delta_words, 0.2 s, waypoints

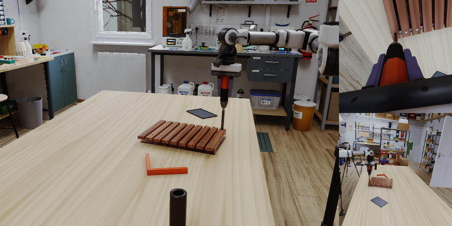R 228 297 1260, 0 100 0, -93 0 37, 31. Base. Camera 494, 0 29 96, 100 -1 0

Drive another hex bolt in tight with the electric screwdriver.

R down 2 tipaway 0 close 31
